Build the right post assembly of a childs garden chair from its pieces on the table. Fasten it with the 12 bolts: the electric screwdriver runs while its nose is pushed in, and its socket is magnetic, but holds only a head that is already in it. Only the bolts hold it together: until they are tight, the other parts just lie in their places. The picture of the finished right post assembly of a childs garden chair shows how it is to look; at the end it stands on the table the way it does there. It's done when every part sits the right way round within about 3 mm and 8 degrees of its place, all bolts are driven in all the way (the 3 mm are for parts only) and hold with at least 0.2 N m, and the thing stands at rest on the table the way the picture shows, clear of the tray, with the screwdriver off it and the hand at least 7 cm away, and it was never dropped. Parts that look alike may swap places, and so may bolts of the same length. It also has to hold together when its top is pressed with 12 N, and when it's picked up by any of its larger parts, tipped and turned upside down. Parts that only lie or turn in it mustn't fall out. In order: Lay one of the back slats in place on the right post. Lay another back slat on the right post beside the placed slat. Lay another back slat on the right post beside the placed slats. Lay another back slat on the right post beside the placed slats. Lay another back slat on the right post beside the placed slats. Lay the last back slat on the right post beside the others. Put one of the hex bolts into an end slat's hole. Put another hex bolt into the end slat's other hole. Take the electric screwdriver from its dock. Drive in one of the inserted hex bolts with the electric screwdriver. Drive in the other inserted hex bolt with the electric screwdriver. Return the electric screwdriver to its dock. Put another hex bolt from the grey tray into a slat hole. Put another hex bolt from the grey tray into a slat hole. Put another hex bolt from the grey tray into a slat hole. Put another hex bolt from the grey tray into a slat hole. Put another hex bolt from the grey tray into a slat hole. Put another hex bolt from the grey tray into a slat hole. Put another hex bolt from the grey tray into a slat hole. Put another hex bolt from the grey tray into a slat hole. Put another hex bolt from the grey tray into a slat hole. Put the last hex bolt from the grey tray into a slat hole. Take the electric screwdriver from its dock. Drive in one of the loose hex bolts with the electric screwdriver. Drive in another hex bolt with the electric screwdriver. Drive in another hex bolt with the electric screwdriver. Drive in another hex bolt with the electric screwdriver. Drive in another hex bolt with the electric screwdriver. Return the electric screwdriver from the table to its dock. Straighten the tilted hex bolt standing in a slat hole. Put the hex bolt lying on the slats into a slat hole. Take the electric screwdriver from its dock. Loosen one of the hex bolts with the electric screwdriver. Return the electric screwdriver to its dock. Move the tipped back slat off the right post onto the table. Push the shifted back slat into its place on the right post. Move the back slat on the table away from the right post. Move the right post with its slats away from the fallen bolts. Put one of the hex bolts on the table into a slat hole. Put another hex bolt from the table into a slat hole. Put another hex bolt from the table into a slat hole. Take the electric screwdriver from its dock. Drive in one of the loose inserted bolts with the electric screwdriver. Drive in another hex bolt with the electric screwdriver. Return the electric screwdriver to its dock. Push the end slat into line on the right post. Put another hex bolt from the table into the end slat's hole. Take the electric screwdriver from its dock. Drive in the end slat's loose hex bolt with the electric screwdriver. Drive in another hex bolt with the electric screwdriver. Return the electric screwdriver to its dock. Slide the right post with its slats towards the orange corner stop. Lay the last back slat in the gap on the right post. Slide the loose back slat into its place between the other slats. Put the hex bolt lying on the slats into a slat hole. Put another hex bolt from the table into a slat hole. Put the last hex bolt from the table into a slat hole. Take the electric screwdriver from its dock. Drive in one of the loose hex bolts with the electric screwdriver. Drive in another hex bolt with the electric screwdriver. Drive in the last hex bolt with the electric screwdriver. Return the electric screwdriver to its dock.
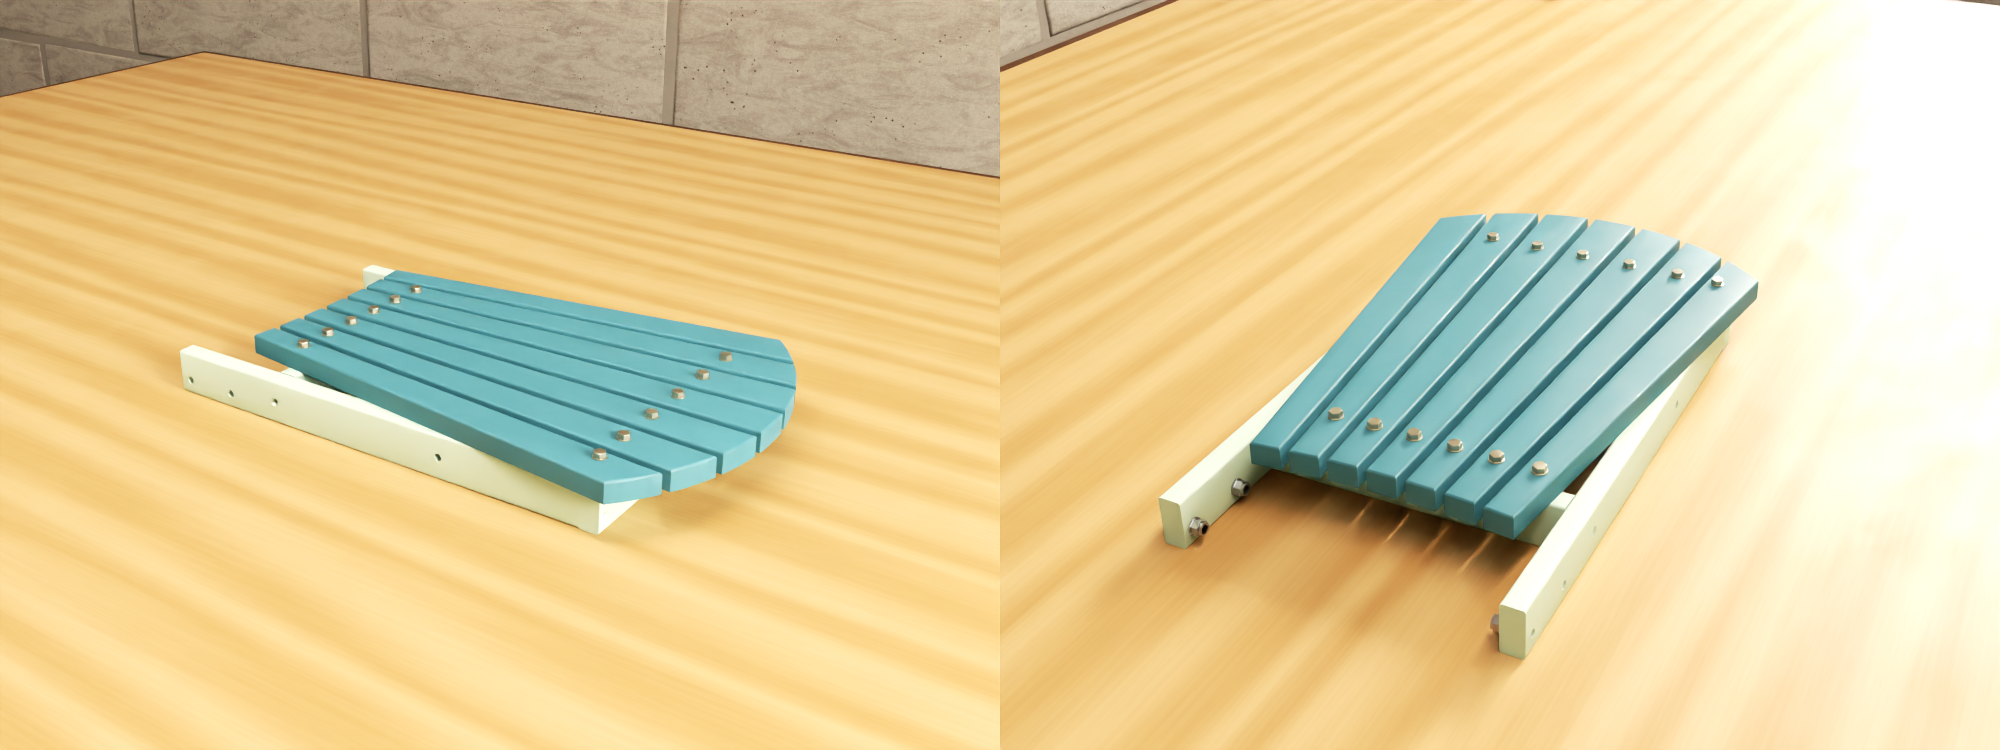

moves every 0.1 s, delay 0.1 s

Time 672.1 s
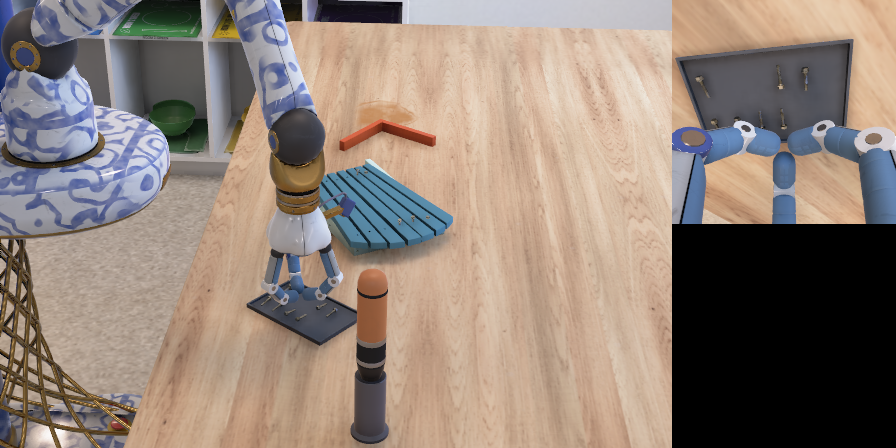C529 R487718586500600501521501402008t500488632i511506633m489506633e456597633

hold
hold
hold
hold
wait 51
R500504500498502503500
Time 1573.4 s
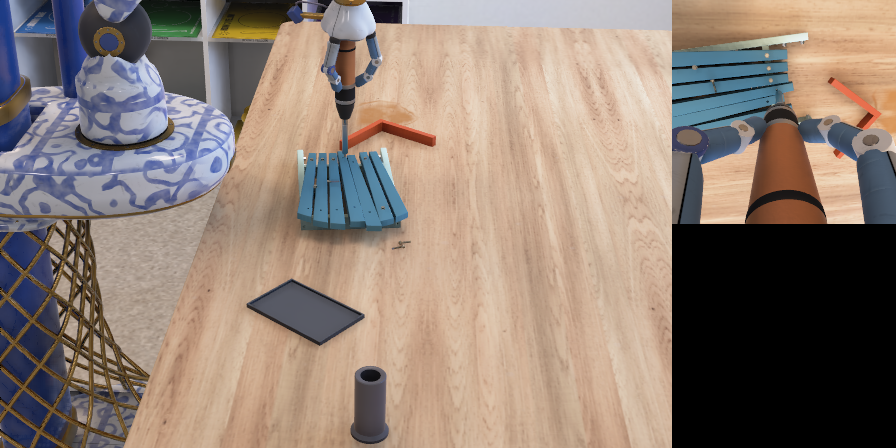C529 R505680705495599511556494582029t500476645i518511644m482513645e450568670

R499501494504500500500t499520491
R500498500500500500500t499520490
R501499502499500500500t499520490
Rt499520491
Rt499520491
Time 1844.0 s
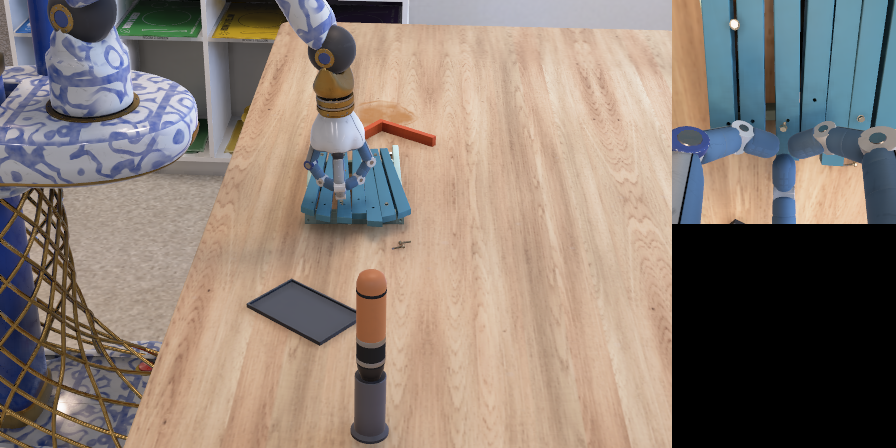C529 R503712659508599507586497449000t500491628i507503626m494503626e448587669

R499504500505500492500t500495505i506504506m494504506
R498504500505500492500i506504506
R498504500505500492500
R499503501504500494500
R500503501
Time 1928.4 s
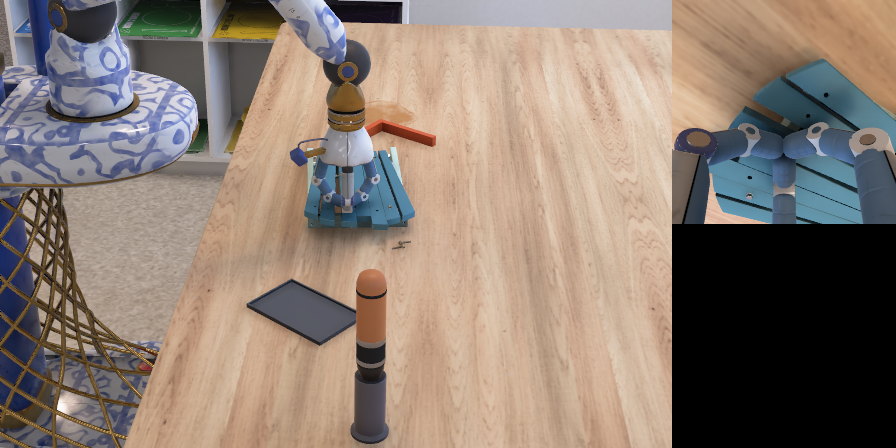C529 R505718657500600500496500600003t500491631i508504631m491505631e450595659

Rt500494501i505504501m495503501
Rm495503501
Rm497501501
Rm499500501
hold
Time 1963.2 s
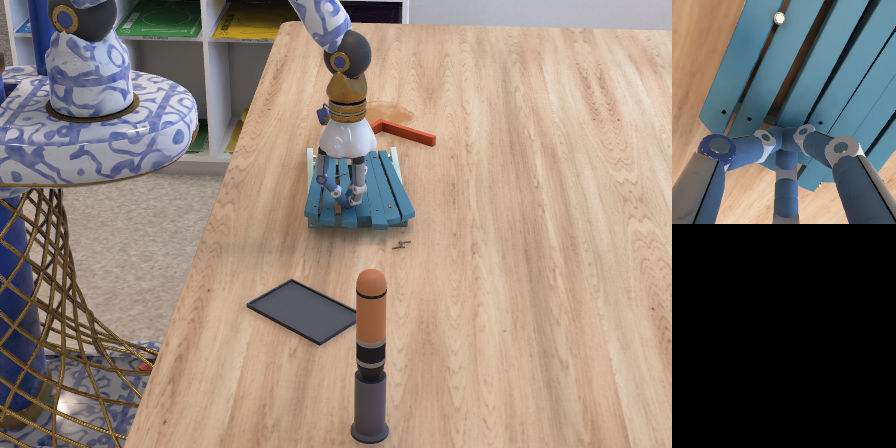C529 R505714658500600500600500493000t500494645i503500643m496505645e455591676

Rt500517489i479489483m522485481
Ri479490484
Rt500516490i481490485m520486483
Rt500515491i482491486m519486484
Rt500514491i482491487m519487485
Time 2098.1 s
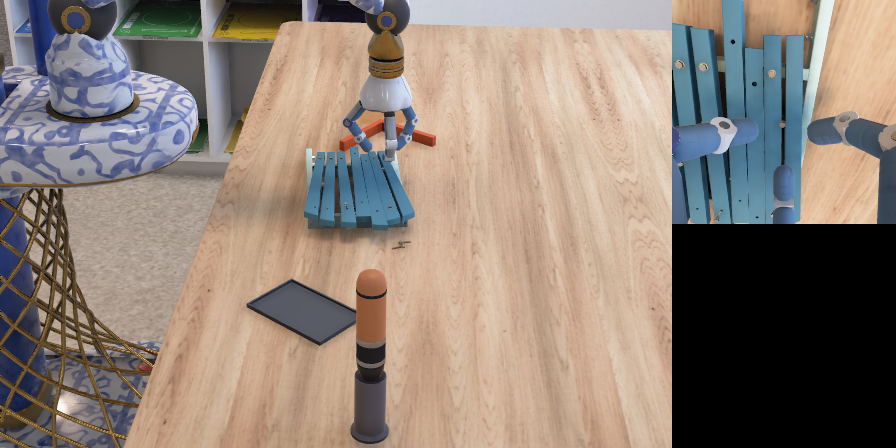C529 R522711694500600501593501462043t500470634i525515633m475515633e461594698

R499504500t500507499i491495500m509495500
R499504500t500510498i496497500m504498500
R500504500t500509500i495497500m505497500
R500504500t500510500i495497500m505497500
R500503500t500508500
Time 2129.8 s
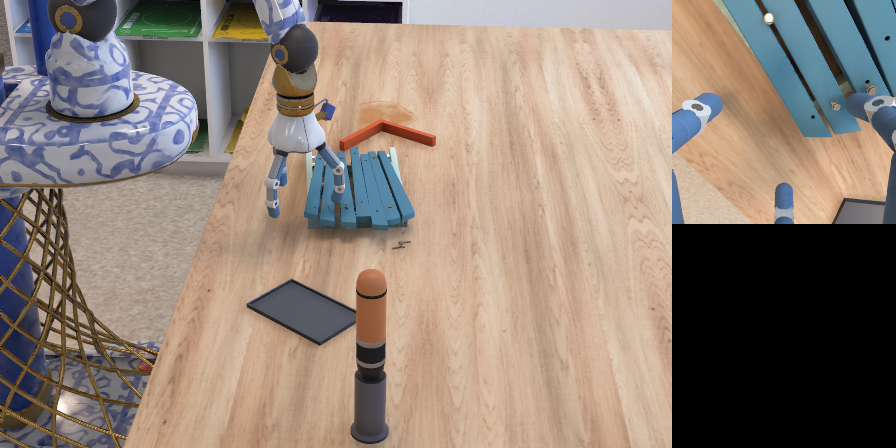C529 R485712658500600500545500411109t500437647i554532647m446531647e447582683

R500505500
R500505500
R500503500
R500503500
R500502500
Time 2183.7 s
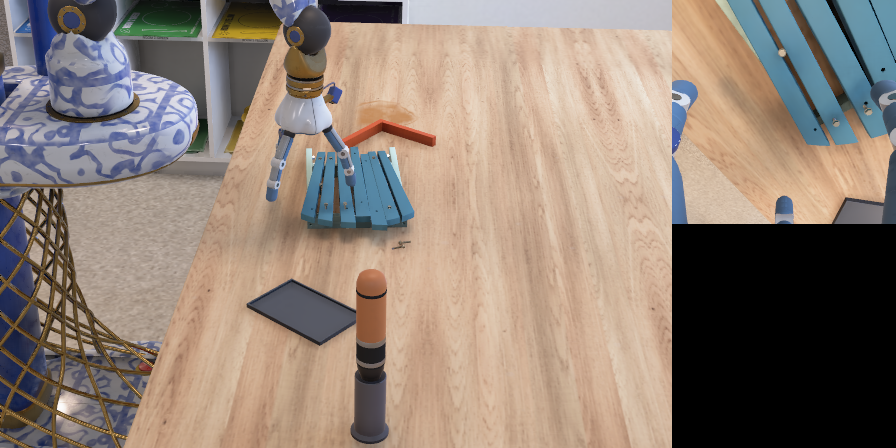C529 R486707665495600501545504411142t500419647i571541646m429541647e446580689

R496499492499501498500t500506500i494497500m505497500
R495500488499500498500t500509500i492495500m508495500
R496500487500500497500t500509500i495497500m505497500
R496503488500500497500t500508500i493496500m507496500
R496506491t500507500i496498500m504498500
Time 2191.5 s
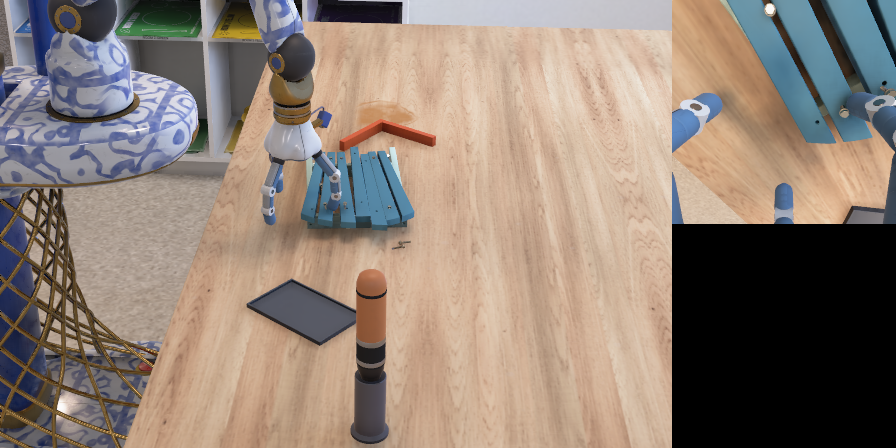C529 R483715658499600501545501411110t500437646i555532647m445531647e448583682

hold
hold
hold
hold
hold
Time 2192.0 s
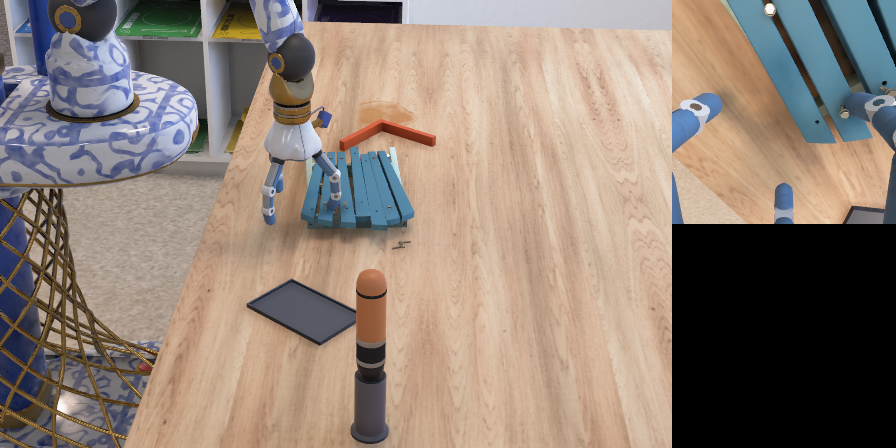C529 R483715658499600501545501411110t500437646i555532647m445531647e448583682

hold
hold
hold
hold
R499500500
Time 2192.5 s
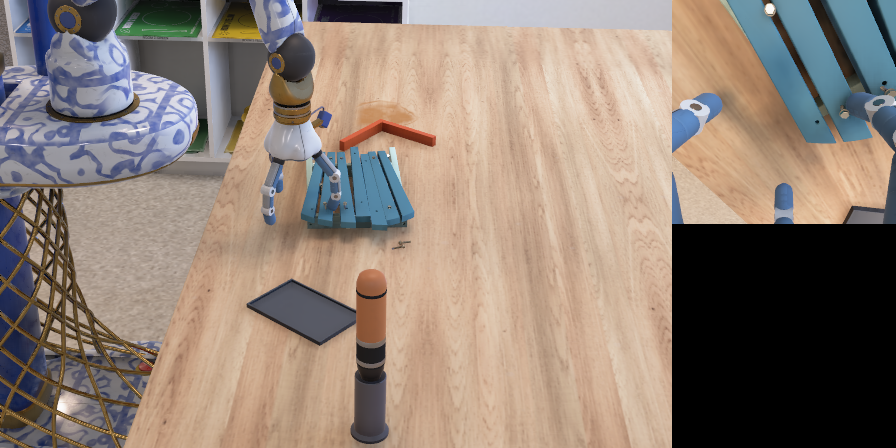C529 R483715658499600501545501411110t500437646i555532647m445531647e448583682

hold
R499500500i499499500
hold
hold
Ri498499500
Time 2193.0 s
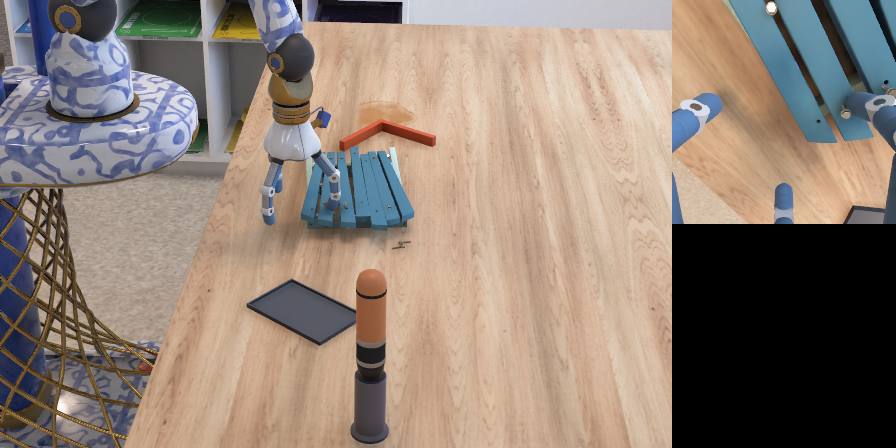C529 R483715658499600501545501411110t500437646i555532646m445531647e448583682

hold
hold
hold
hold
hold
hold
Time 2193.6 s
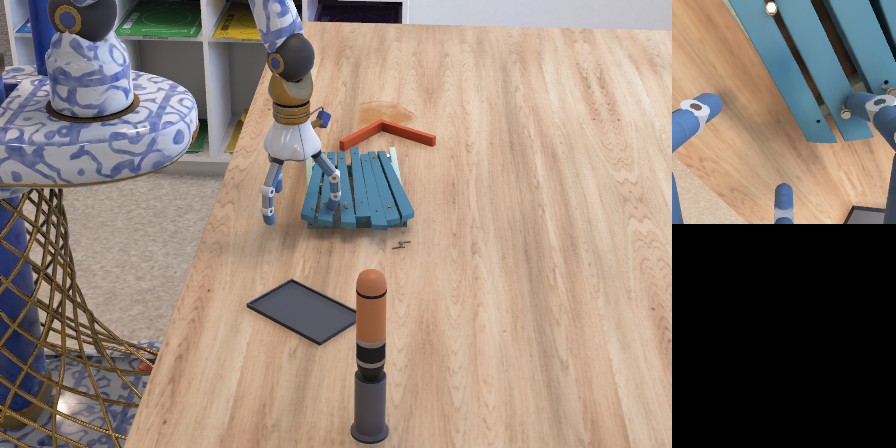C529 R483715658499600501545501411110t500437646i555532646m445531647e448583682

hold
hold
hold
Ri497499500
hold
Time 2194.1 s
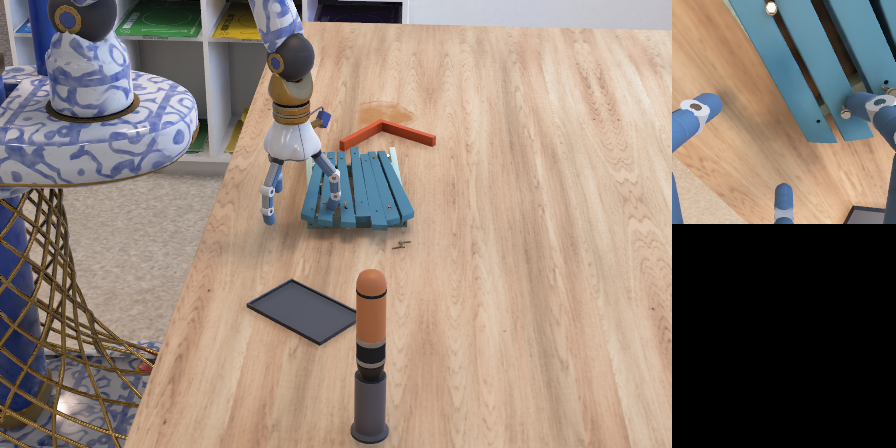C529 R483715658499600501545501411110t500437646i555532646m445531647e448583682

Ri497499501
hold
R499499500
hold
R499500500
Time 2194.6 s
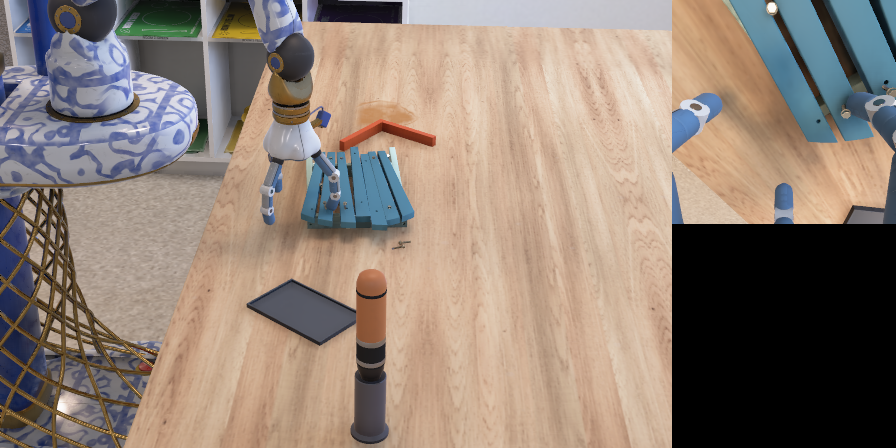C529 R483715658499600501545501411110t500437646i555532647m445531647e448583682

R499500500
hold
R499500500i496498500
hold
hold
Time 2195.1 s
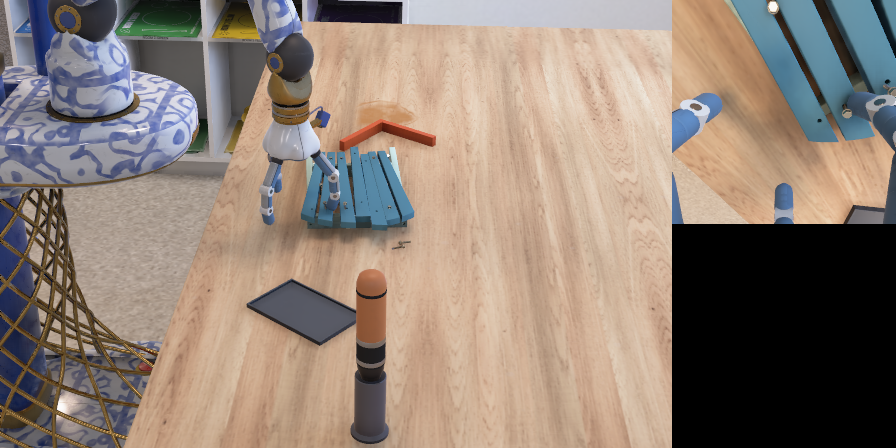C529 R482715658499600501545501411111t500437646i556532647m445531647e448583682

Ri495497500
hold
hold
R499499500
Ri494497501
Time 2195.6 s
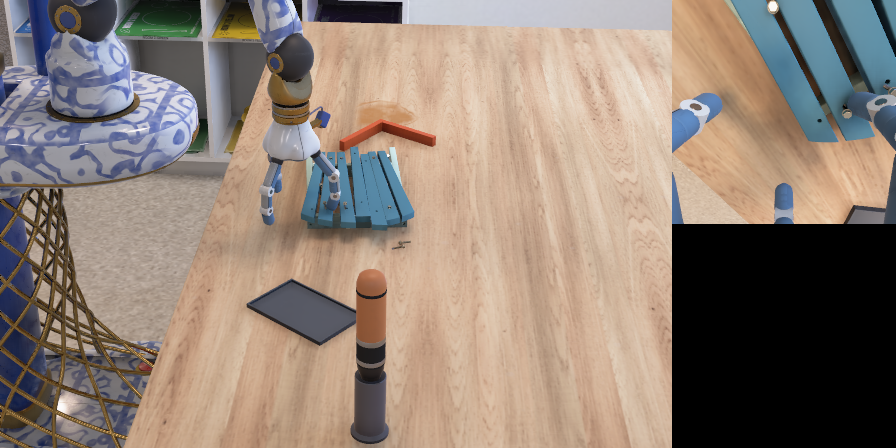C529 R482715658499600501545501411111t500437646i556532646m445531647e448583682

Ri495497501
Ri495497501
hold
R499501500500500500500i495497501
hold
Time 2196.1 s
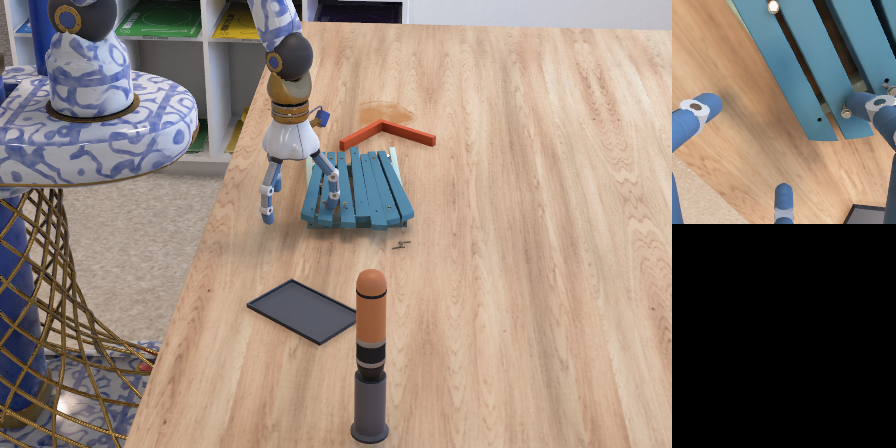C529 R482715658500600501545501411110t500437646i555532646m445531647e448583682

hold
hold
Ri494497501
hold
hold
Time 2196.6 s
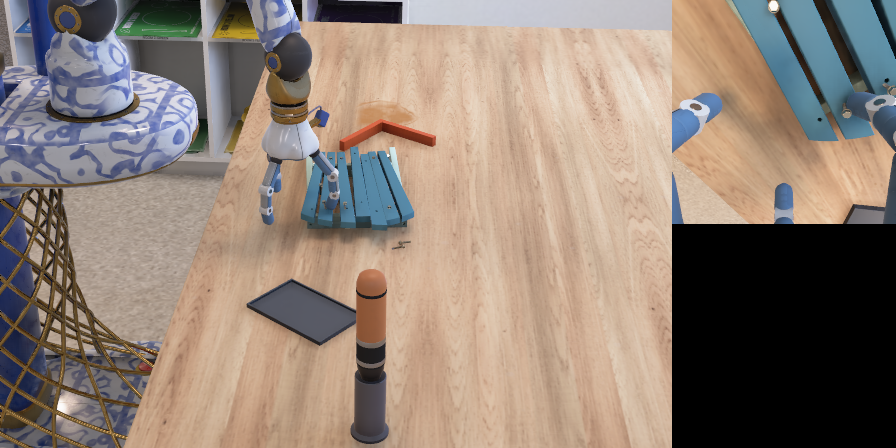C529 R482715658500600501545501411110t500437646i555532647m445531647e448583682

hold
hold
hold
hold
R498500500
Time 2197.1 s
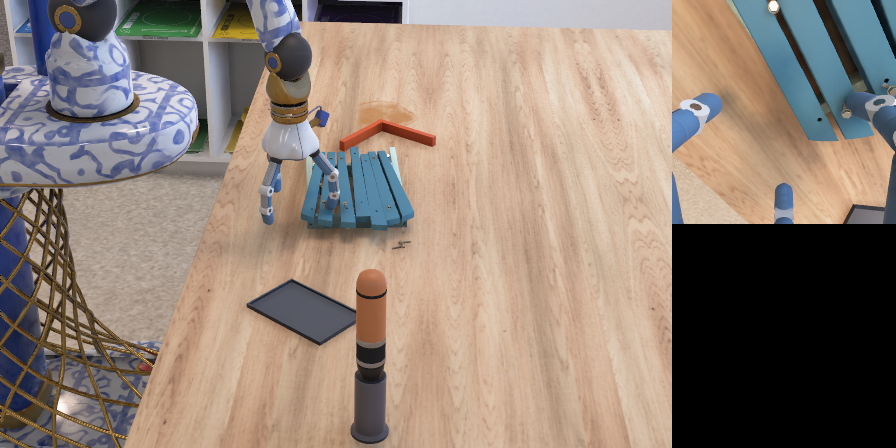C529 R482715658500600501545501411110t500437646i555532647m445531647e448583682

hold
Ri493496500
hold
hold
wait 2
Ri494497501
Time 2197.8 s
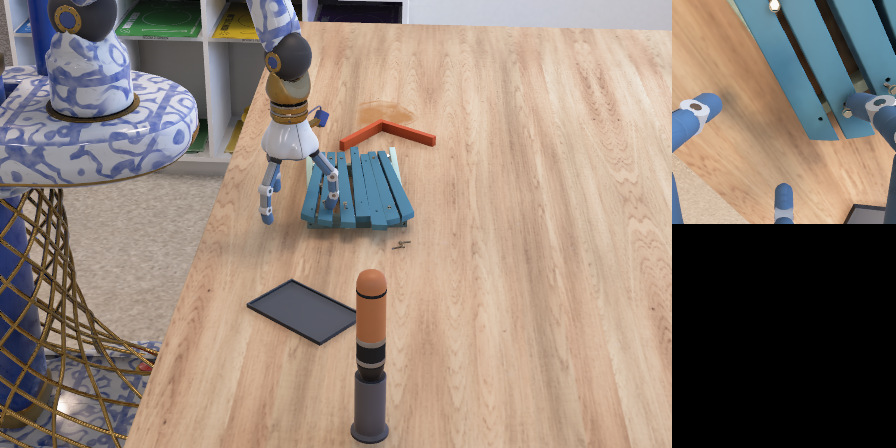C529 R482715658500600501545501411110t500437646i555532646m445531647e448582682

hold
hold
hold
hold
hold
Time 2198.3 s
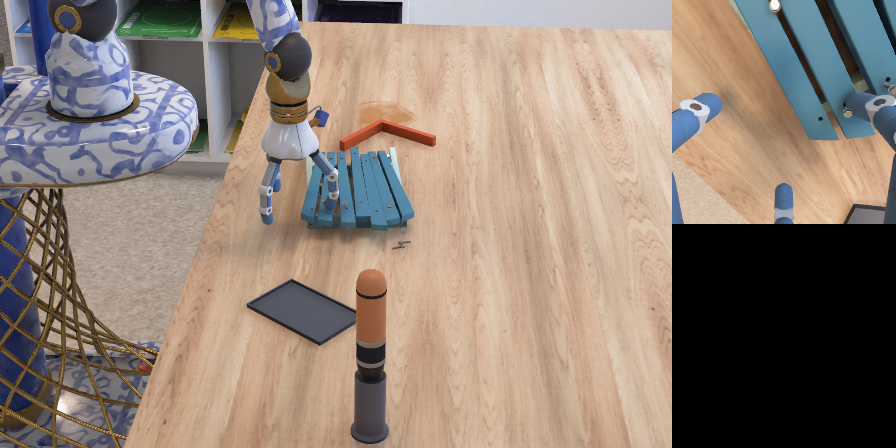C529 R482715658500600501545501411110t500437646i555532646m445531647e448582682

hold
hold
hold
hold
hold
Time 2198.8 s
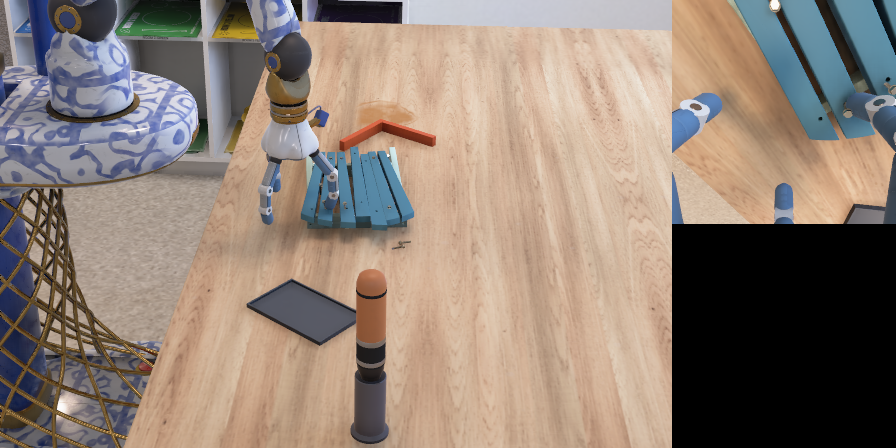C529 R482715658500600501545501411110t500437646i555532646m445531647e448582682

hold
Ri494496501
hold
Ri494496502
hold
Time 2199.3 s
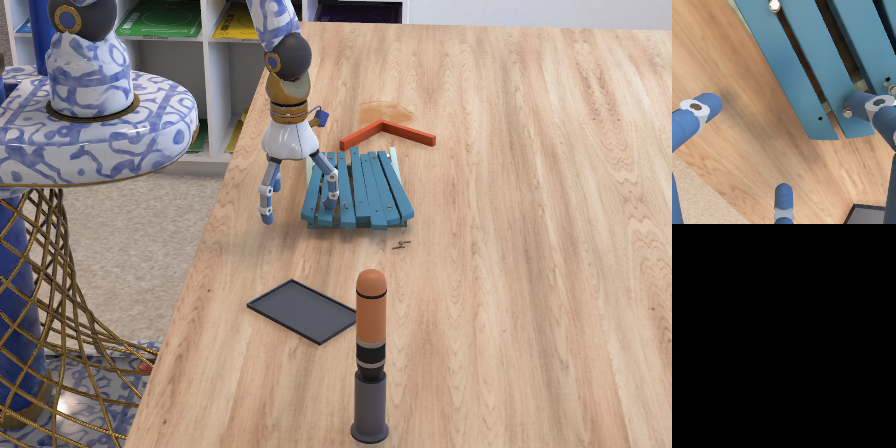C529 R482715658500600501545501411110t500437646i555531646m445531647e448582682

hold
Ri494497501
hold
hold
Ri494497500
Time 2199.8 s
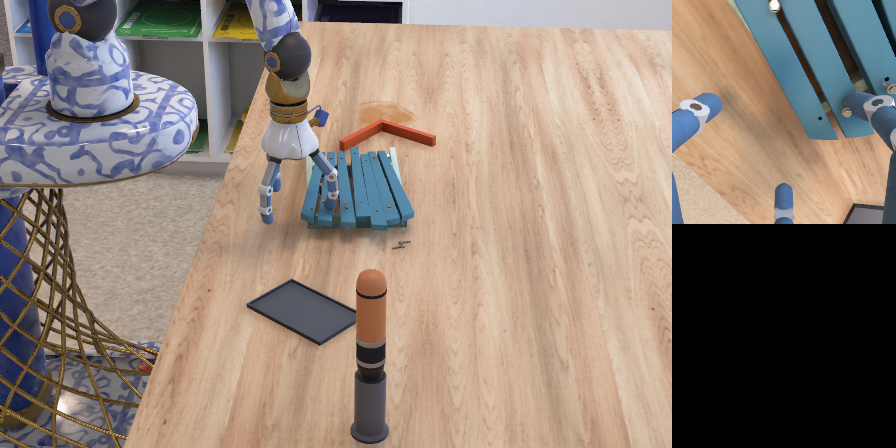C529 R482715658500600501545501411110t500437646i554531647m445531647e447582682

hold
hold
hold
R499501500
hold
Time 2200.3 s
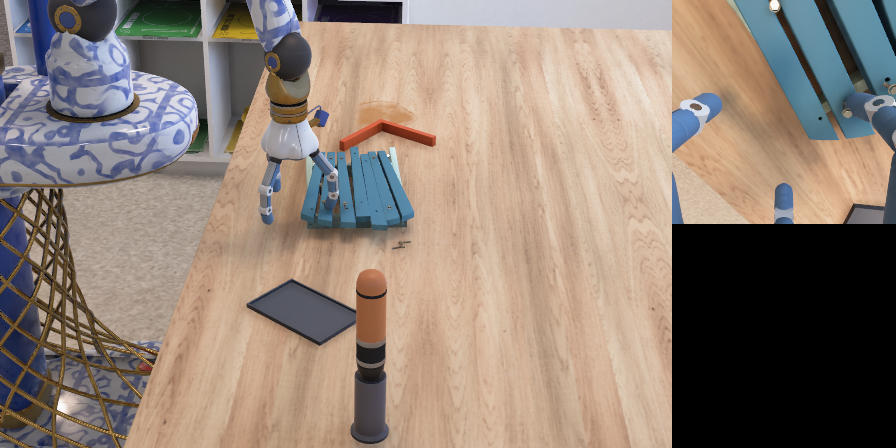C529 R482715658500600501545501411110t500437646i554531647m445531647e447582682

hold
hold
hold
hold
hold
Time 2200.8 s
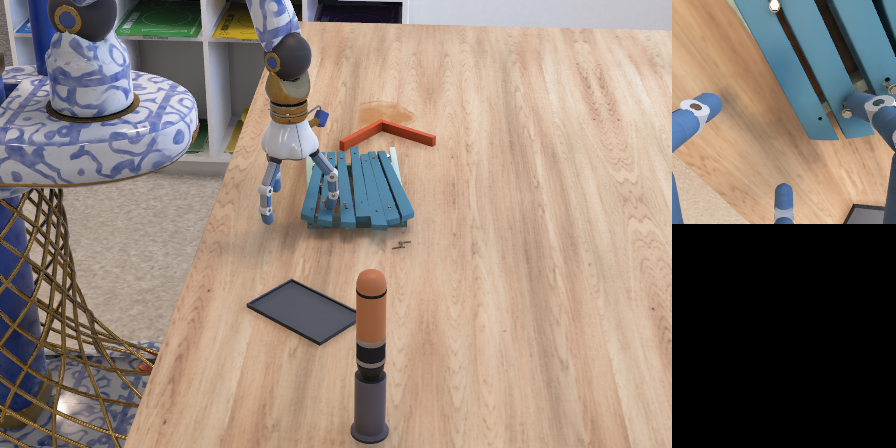C529 R482715658500600501545501411110t500437646i554531647m445531647e447582682

hold
hold
hold
hold
hold
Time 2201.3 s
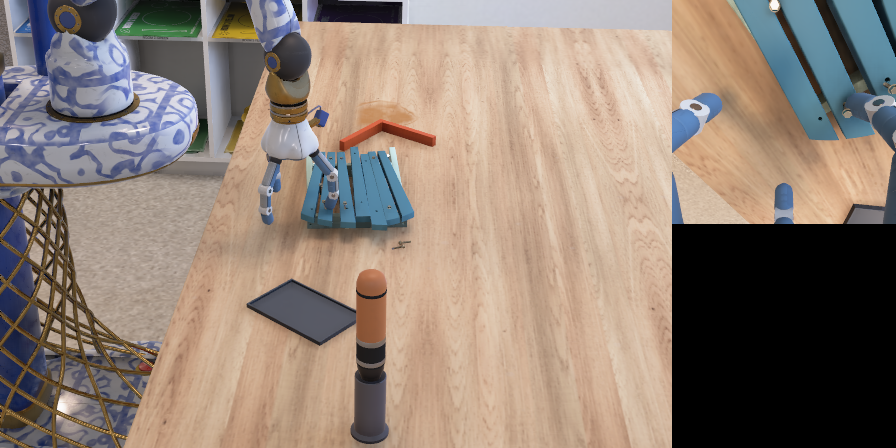C529 R482715658500600501545501411110t500437646i554531647m445531647e447582682

Ri495497500
hold
Ri495497501
hold
hold
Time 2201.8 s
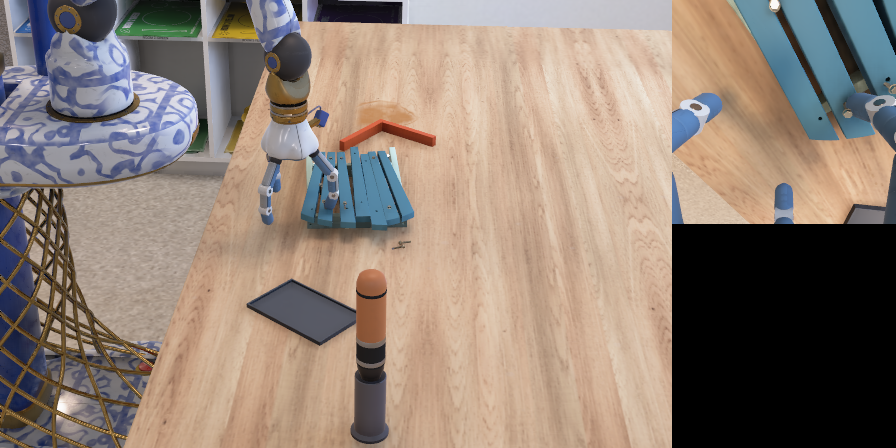C529 R482715658500600501545501411110t500437646i554532646m445531647e448582682

hold
hold
R500501500
R501501500
R503500500
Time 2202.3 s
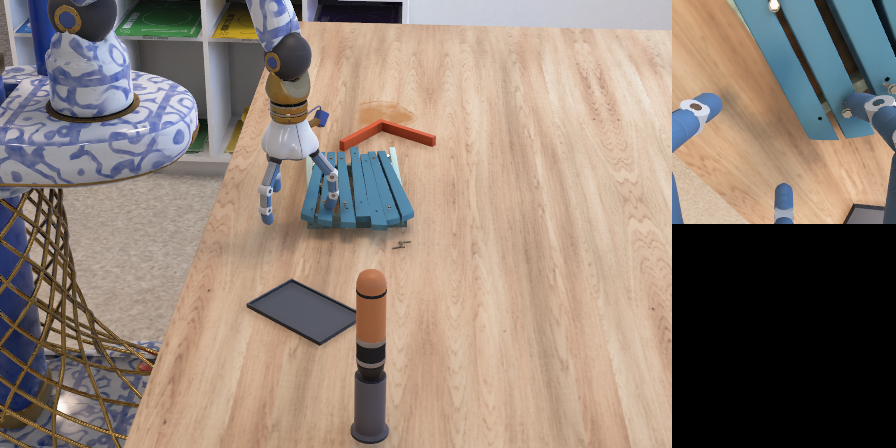C529 R482715658500600501545501411109t500437646i554531647m445531647e448582682

R503500500
R503499500
R503498500500500500500i499499500
R502496500
R501494499i502501500
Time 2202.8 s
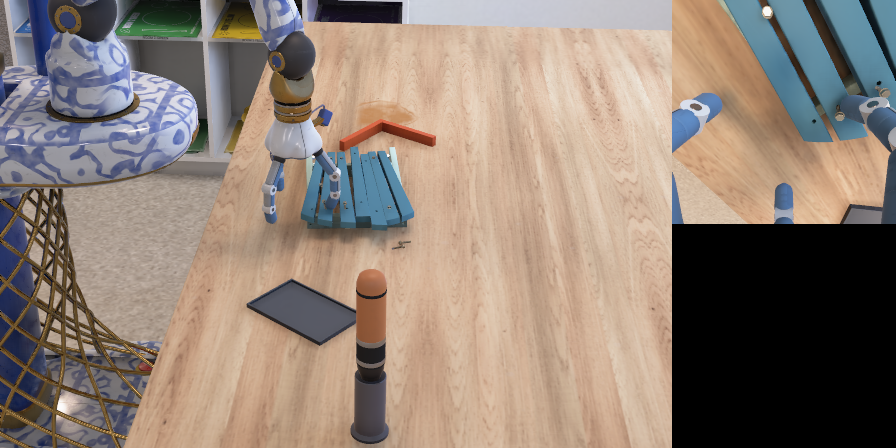C529 R484714658500600501545501411107t500437646i551529647m445531647e448583682

R501496499i503502499
Ri503502499
hold
hold
hold
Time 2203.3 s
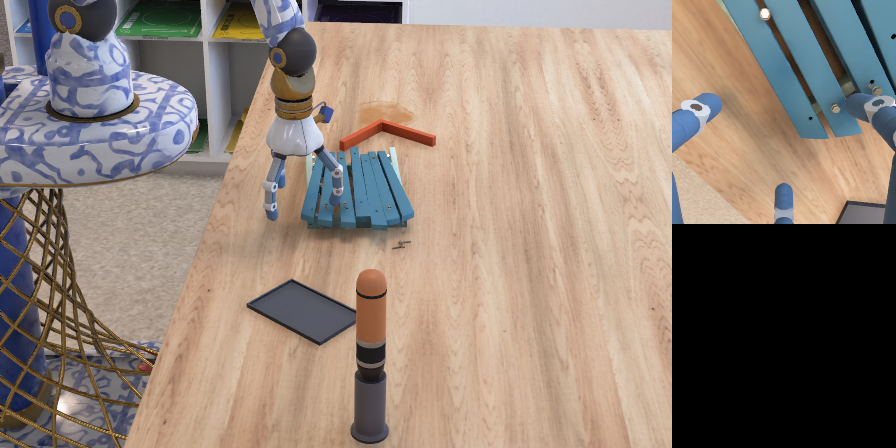C529 R484713658500600501545501411109t500437646i554531646m445531647e447582683

hold
hold
hold
R500500496
R501500491
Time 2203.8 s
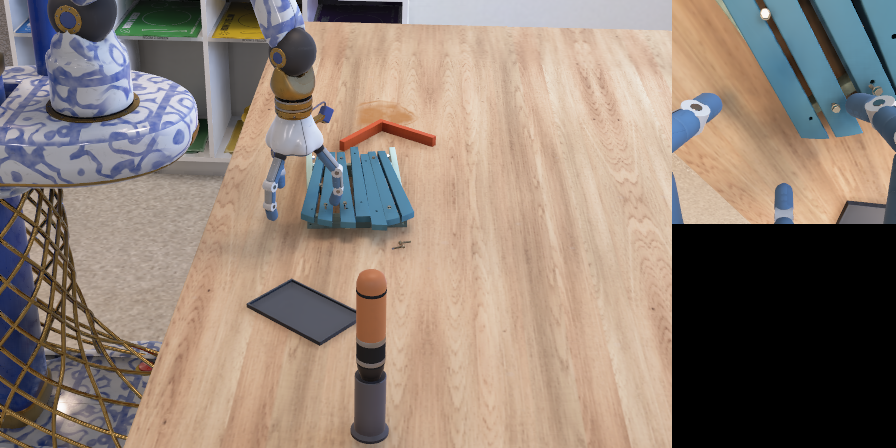C529 R484713657500600501545501411110t500437646i554531646m445531647e447582682

R501500488
R501500487
R501500487
R501501488
R501503491
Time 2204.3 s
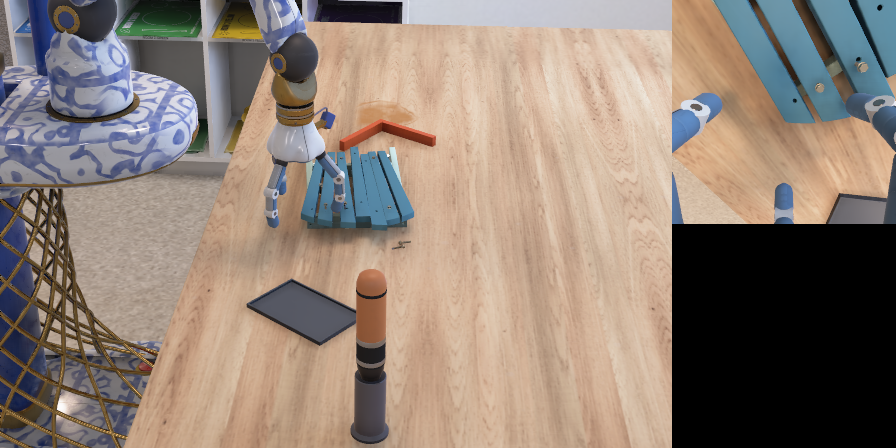C529 R485713651500600501545501411110t500437646i554531646m445531647e448584679

R500505496
R500504499
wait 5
R500500500
R500501500
hold
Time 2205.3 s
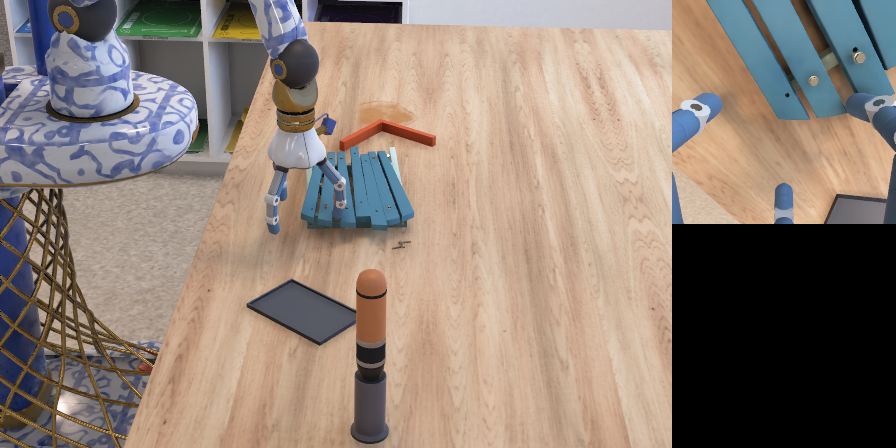C529 R485715650500600501545501411110t500437646i554531646m445531647e449585678

R500501500
R500501500
R500502500
hold
R500501500
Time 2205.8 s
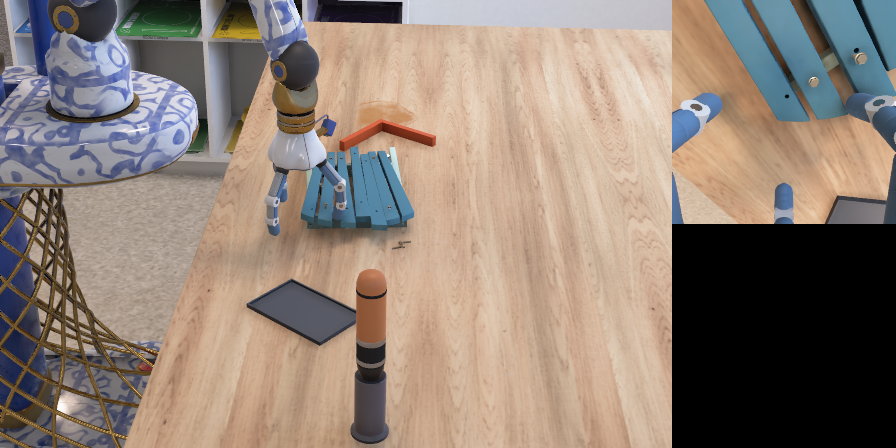C529 R485716650500600501545501411110t500437646i554531646m445531647e449585677

hold
R500501500
hold
R500501500
hold
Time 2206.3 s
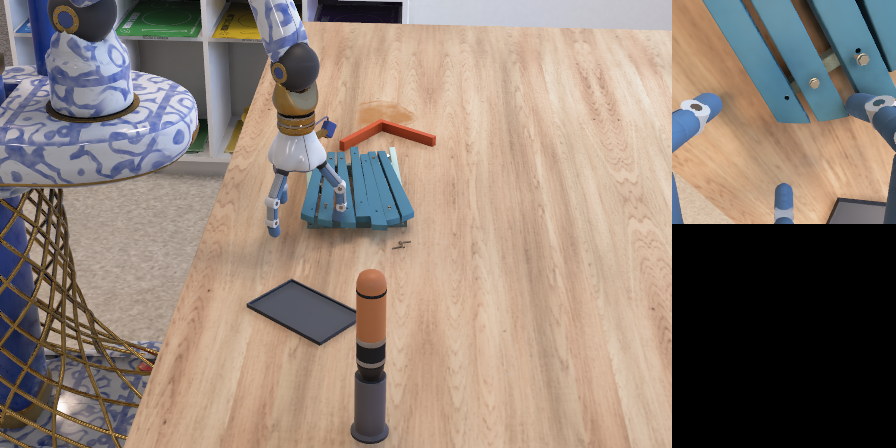C529 R485716650500600501545501411110t500437646i554531646m445531647e450586677

R500501499
hold
R500501500
Ri501501501
R500502500
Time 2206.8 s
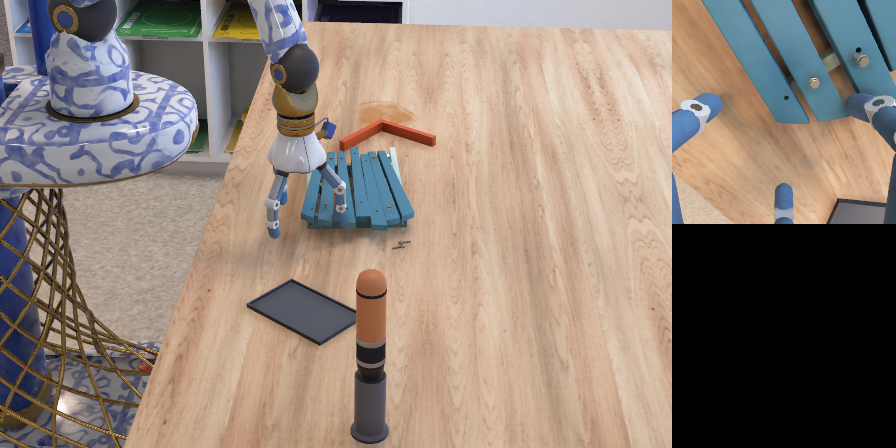C529 R485717650500600501545501411109t500437646i554531646m445531647e450586677

R500502500
R500502500i502501500
R500499500
hold
hold
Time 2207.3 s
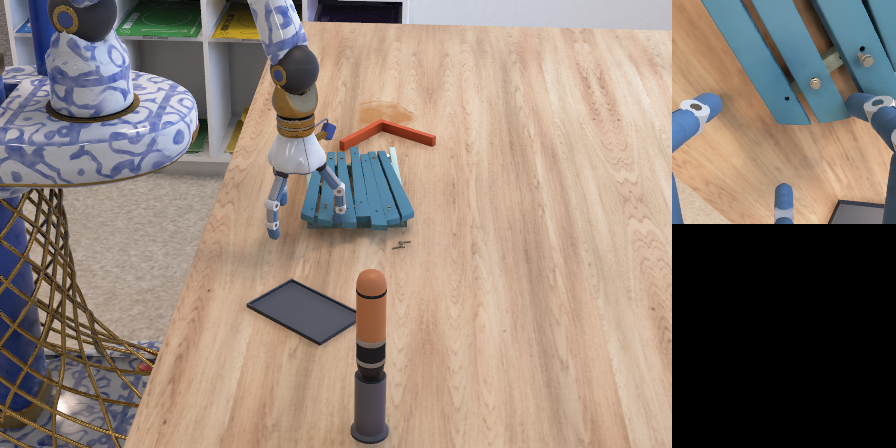C529 R485717650500600501545501411110t500437646i554532647m445531647e450586677

hold
hold
hold
hold
Ri502500499
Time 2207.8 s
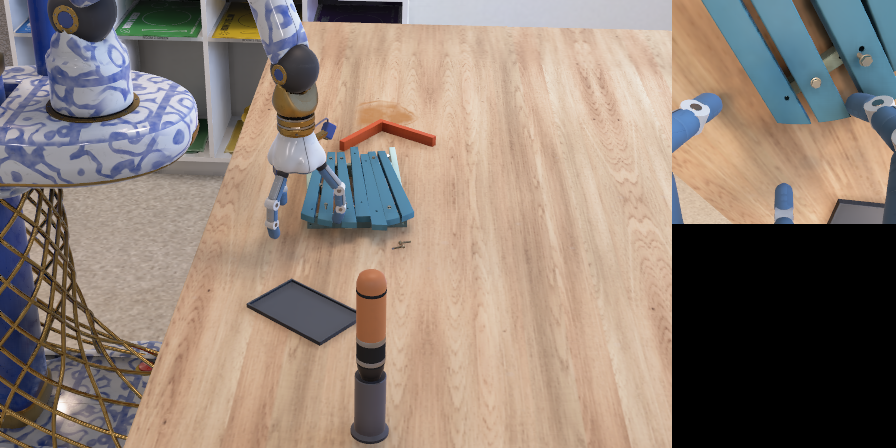C529 R485717650500600501545501411110t500437646i554532647m445531647e450586677

hold
hold
hold
hold
hold
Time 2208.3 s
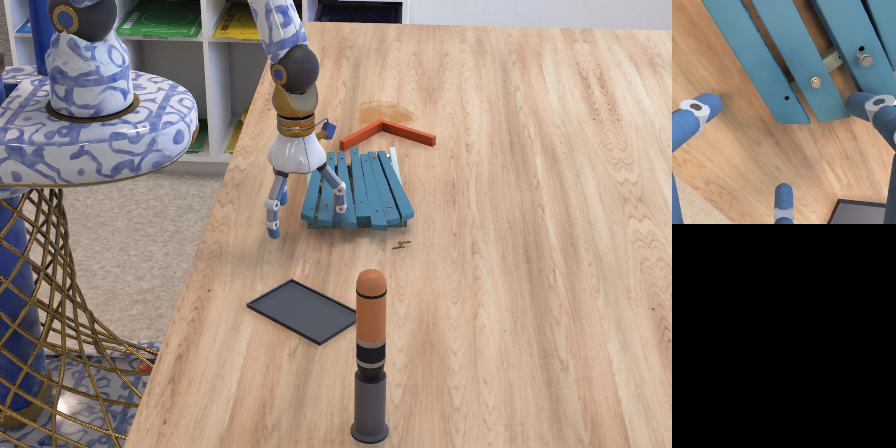C529 R485717650500600501545501411110t500437646i555531646m445531647e450586677

hold
hold
Ri501501500
hold
hold
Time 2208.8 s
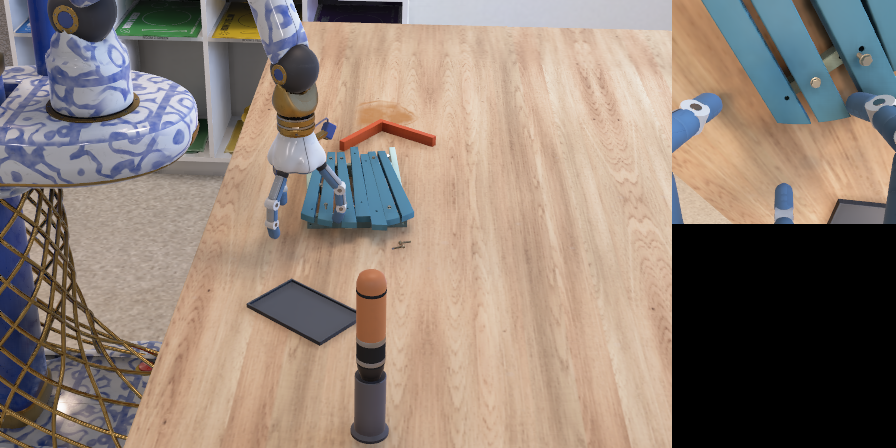C529 R485717650500600501545501411110t500437646i555531646m445531647e450586677

hold
hold
hold
hold
hold
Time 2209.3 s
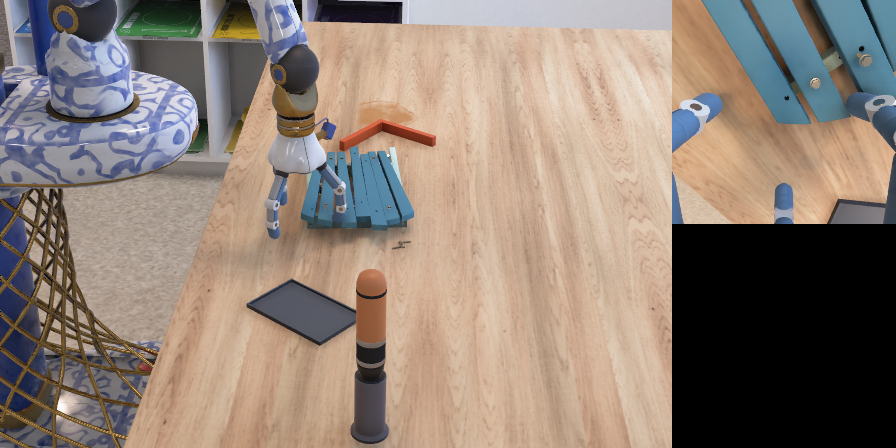C529 R485717650500600501545501411110t500437646i555531646m445531647e450586677

hold
hold
Ri501501501
hold
hold
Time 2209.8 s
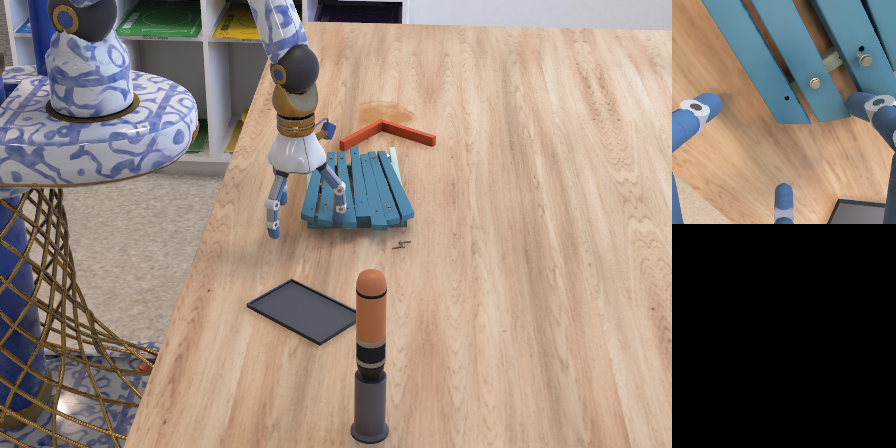C529 R485717650500600501545501411110t500437646i555531647m445531647e450586677

hold
hold
Ri501501499
hold
hold
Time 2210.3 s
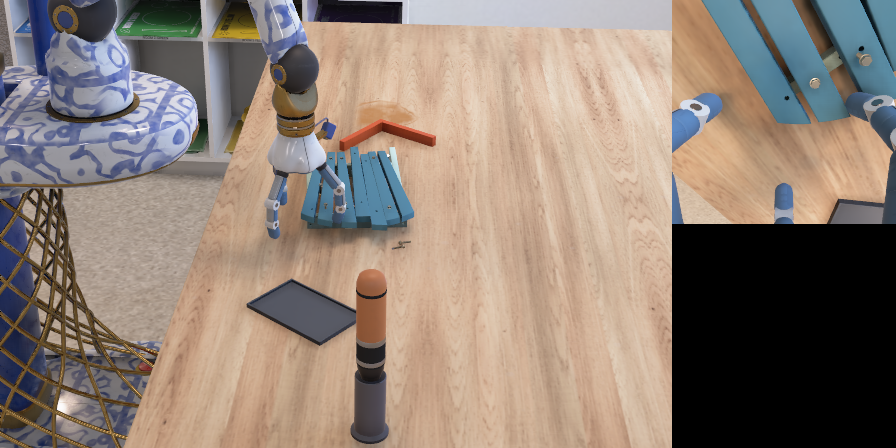C529 R485717650500600501545501411110t500437646i554531647m445531647e450586677

hold
hold
hold
hold
hold
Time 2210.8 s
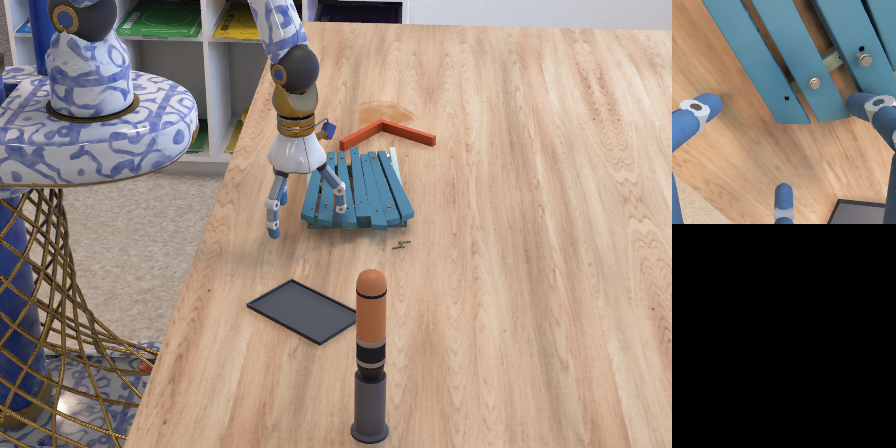C529 R485717650500600501545501411110t500437646i555532647m445531647e450586677

hold
hold
hold
hold
hold
hold
